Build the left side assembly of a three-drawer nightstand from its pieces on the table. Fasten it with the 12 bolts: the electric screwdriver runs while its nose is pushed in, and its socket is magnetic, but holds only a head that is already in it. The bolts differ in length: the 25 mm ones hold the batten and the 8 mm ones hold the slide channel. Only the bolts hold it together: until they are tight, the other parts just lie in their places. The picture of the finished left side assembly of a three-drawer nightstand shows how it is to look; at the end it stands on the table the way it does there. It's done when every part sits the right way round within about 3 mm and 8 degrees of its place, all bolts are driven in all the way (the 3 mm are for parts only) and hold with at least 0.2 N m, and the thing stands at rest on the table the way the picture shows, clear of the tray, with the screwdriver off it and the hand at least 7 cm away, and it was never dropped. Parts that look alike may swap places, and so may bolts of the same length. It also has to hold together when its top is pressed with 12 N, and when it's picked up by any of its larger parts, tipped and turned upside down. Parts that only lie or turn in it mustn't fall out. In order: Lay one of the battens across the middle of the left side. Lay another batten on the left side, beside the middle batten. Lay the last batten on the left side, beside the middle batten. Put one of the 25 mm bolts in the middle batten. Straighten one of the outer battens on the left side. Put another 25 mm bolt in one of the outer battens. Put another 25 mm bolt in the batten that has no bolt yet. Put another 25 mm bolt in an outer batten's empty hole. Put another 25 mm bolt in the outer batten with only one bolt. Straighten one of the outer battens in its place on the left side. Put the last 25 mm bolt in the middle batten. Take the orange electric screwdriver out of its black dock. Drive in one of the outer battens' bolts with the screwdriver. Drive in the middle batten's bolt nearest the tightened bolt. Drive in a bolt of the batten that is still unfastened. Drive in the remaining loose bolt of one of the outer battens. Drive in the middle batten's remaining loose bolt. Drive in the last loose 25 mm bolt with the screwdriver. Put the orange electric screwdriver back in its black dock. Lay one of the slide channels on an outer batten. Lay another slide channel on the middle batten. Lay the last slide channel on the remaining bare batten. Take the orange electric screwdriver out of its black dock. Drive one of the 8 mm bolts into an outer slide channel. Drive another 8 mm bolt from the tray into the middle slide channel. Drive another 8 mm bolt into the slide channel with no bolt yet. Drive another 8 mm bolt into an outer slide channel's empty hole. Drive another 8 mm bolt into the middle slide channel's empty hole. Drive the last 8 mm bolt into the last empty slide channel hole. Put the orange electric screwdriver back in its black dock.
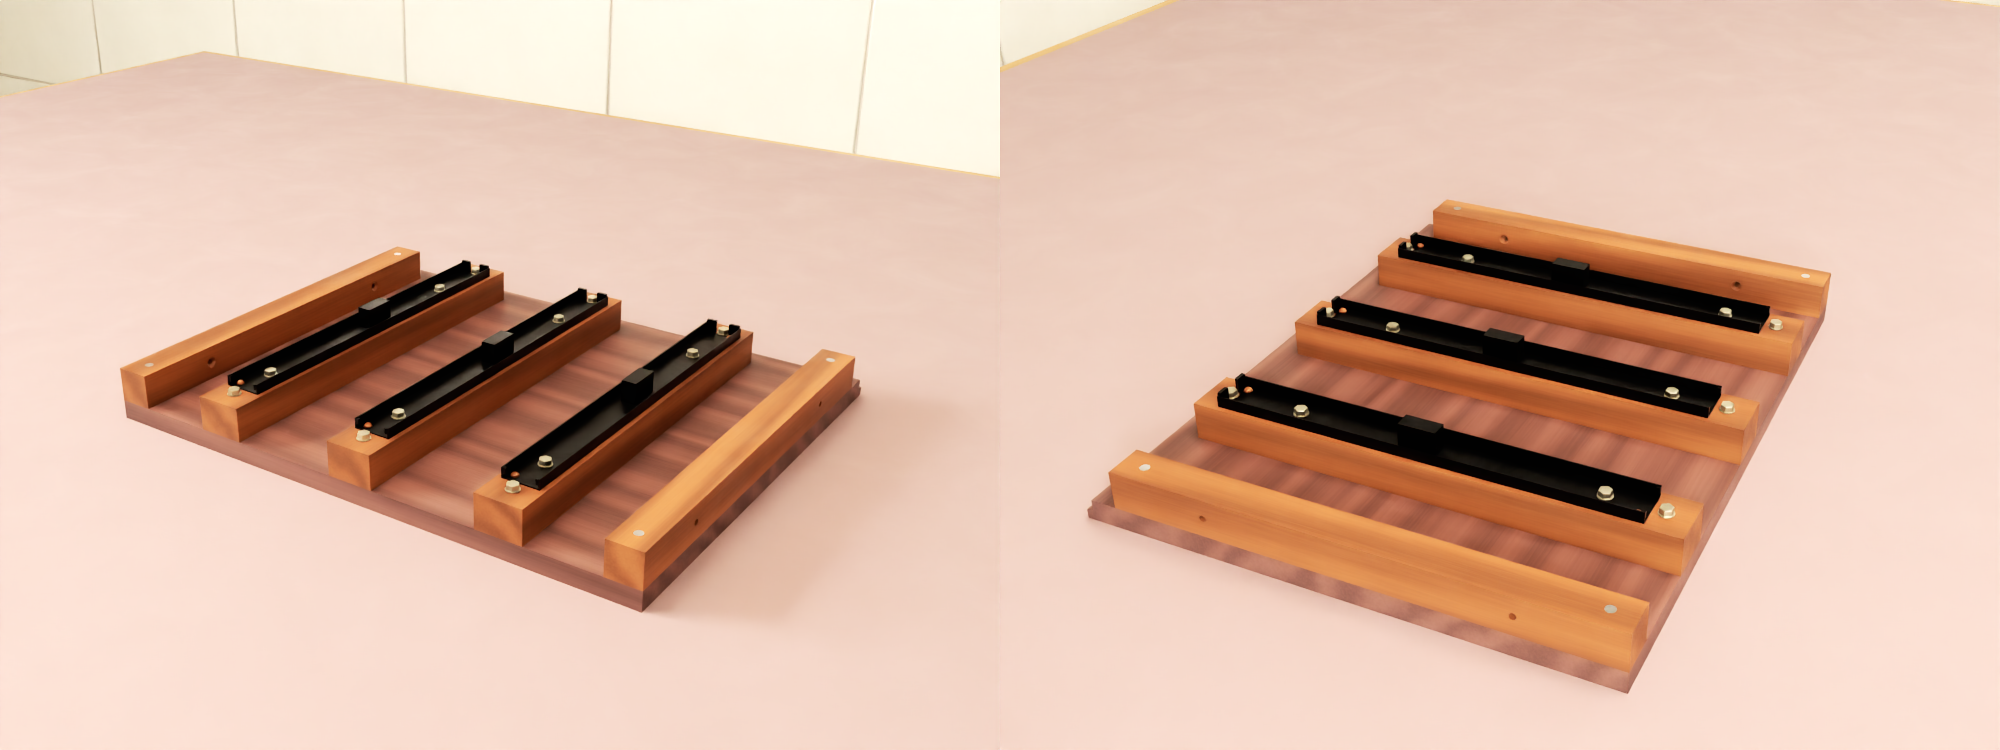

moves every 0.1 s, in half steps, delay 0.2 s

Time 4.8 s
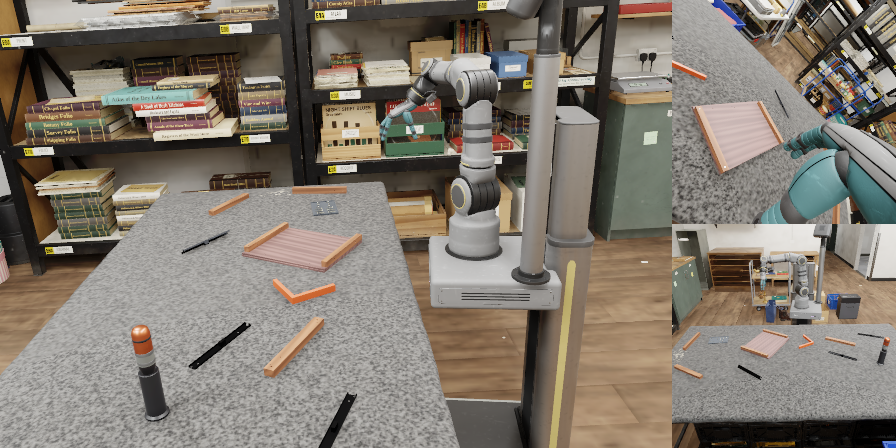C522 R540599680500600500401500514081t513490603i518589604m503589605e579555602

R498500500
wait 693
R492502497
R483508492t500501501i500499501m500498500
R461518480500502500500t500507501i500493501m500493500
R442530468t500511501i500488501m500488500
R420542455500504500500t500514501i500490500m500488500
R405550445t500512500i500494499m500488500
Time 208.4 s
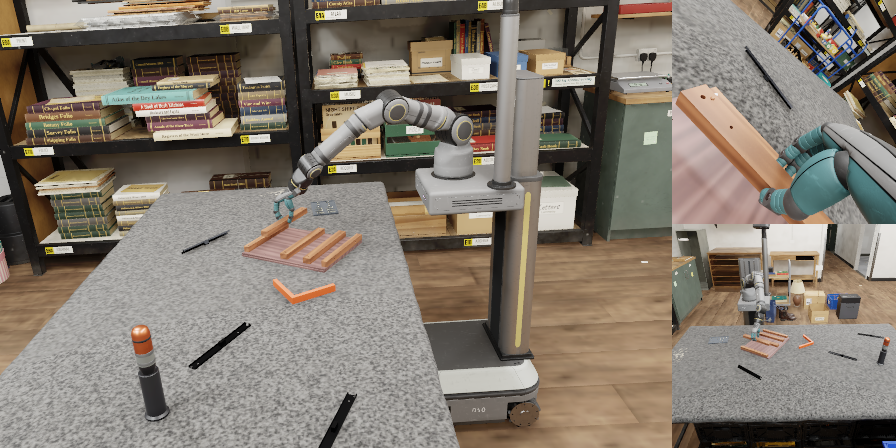C522 R445665690501600500413501549020t514523605i518556605m503556605e536578693

hold
hold
hold
hold
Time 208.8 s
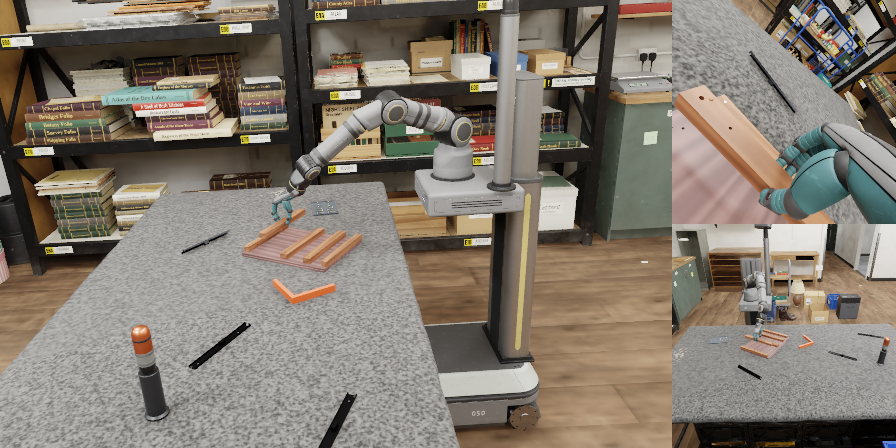C522 R444665688501600500413501549020t513523605i518556605m503556605e534578689

hold
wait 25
Rt500510497
hold
hold
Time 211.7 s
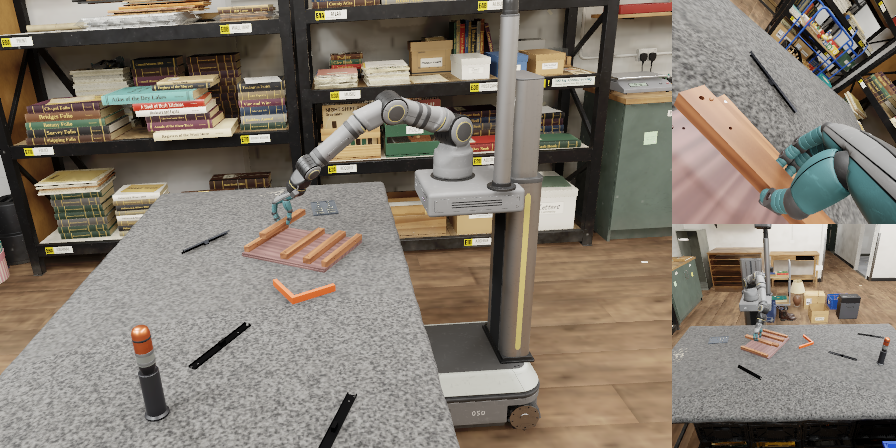C522 R444665688501600500413501549020t513523605i518556605m503556605e534578689

hold
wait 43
Rt501510498
hold
R500500502
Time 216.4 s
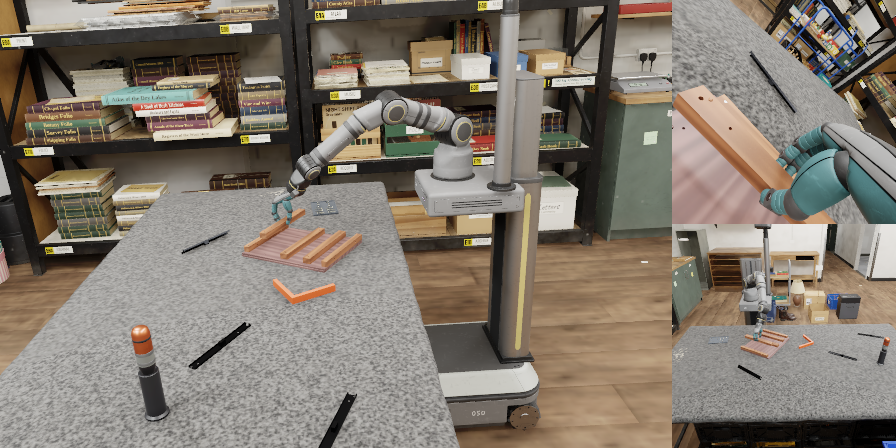C522 R444665688501600500413501549020t513523604i518556605m503556605e534578689

R498504502
R496512502
R494524503498500500500
R492536503
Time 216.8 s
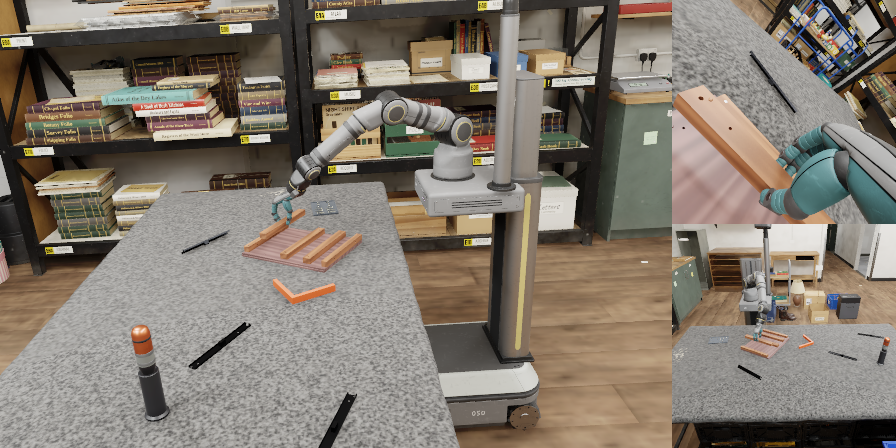C522 R444666688501600500413501549020t513523605i518556605m503556605e534579689

R492546501
R492550501498500498500
R494546501
R494540503498500500500
